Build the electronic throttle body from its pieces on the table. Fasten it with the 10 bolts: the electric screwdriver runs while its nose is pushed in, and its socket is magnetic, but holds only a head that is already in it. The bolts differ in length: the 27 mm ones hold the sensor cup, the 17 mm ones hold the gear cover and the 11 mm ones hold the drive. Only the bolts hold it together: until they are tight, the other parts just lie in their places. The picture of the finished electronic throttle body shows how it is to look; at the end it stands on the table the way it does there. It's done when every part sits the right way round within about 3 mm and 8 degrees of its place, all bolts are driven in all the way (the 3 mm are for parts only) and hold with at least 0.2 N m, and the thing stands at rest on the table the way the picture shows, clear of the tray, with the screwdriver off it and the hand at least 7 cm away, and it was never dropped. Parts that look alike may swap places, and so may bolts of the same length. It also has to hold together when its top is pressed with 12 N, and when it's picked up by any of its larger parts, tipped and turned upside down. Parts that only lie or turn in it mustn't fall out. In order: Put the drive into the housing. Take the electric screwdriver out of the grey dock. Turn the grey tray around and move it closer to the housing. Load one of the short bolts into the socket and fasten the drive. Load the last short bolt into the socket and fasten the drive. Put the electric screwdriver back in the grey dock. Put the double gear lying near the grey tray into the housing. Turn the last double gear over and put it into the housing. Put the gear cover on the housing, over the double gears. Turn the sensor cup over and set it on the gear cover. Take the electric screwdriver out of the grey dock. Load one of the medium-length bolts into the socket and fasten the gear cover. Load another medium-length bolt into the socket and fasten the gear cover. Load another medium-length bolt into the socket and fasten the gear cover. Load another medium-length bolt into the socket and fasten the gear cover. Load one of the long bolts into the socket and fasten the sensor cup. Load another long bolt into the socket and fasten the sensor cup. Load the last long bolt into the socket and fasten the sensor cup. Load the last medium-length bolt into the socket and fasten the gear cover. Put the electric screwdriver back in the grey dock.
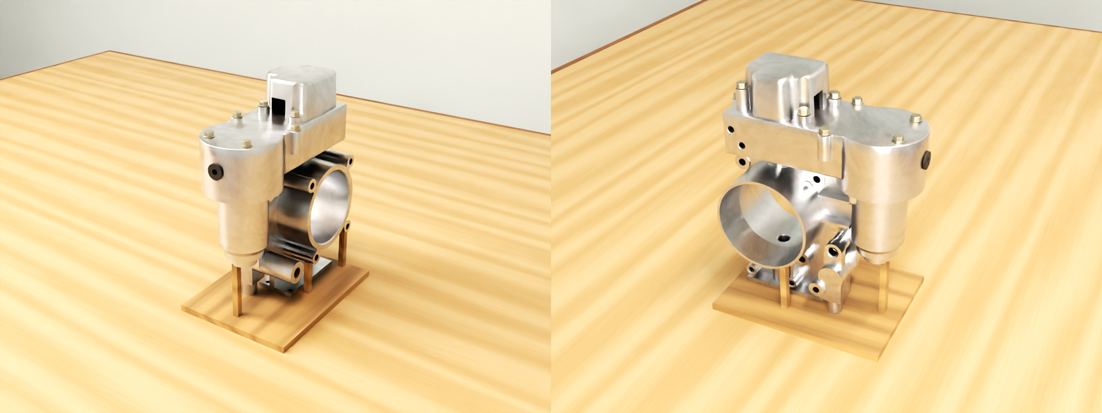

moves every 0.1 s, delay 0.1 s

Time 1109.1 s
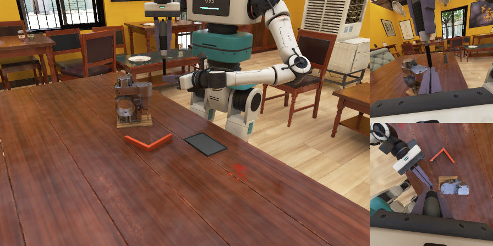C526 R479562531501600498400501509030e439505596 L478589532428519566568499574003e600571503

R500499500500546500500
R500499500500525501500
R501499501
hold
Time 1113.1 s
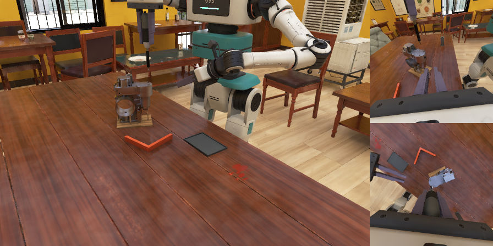C526 R459555536500600498407501537030e432503606 L497591517437553557567500574017e612554495

R475515506500491501500 L542506472481500478500
R486520504500495501500 L542504471481500478500
R495519501 L542504470481501478500
R499514500500499500500 L542504470481501478500
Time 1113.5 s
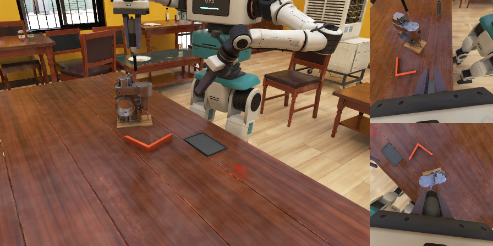C526 R448562539500600498403500522030e429507612 L515593504460584536567500574017e616542492

R500507500 L541504472481500478500
L537503474483500480500
L529501479487501484500
L520501486491501489500
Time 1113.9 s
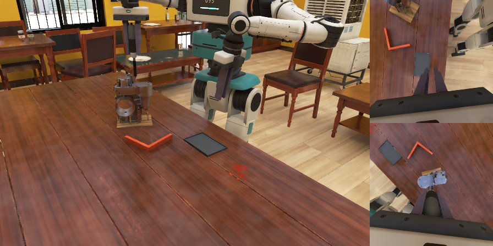C526 R447566539500600498402500522030e428510612 L533595491489599510567500574017e615537490

L511501492495501494500
L504500497498500497500
L501500500499500499500
hold
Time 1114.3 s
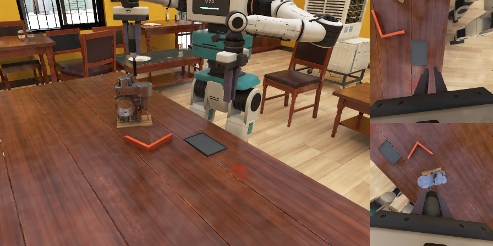C526 R447566539500600498402500522030e428509612 L538595486499600501568500574017e613537489

hold
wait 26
R500500500
R500503500
R500505501
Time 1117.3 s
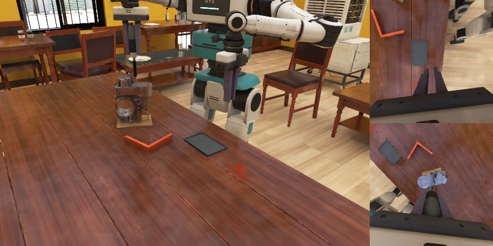C526 R447566539500600498402500522030e428510612 L539595487499600500568500573017e613537489

R500504501
R500503500
R500502500
R500501500
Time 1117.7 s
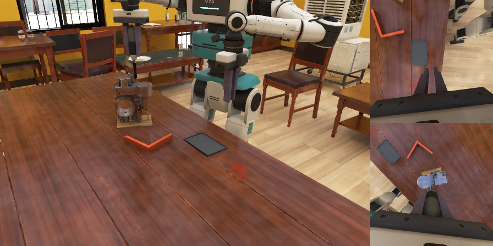C526 R447569539500600498402500522030e428511612 L539595487499600500568500573017e613537489

hold
hold
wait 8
R500500500
R500502500
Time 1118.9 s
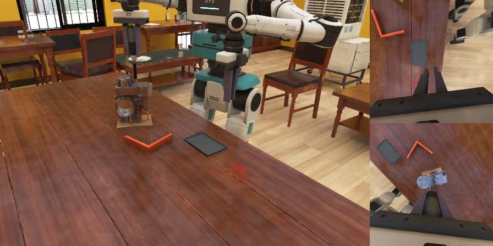C526 R447569539500600498402500522030e428511612 L539595487499600500568500573017e613537489

R500504500e500499501
R500505500 Le500497499
R500504500 L500499500
R499504500
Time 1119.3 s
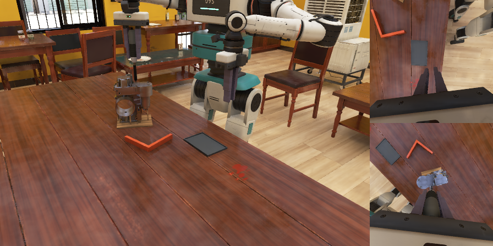C526 R447571539500600498402500522030e428511613 L538595486499600500568500574017e613536489

R499505499
hold
R500504499
hold
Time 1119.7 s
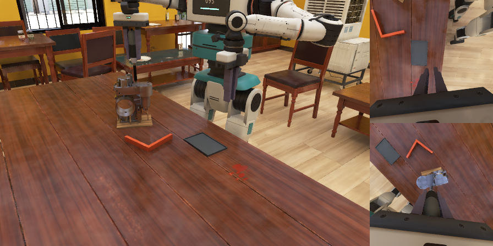C526 R447571539500600499402501522030e428511612 L539595487499600500568500573017e613536489

hold
R500504500
hold
R500505500
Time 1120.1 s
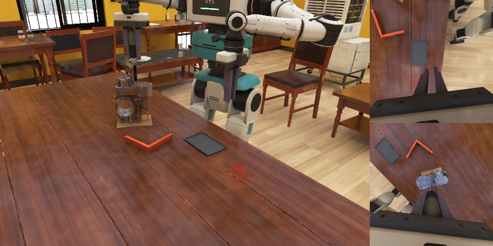C526 R447572539500600498402500522030e428511612 L539595487499600500568500574017e613536489

hold
hold
hold
hold
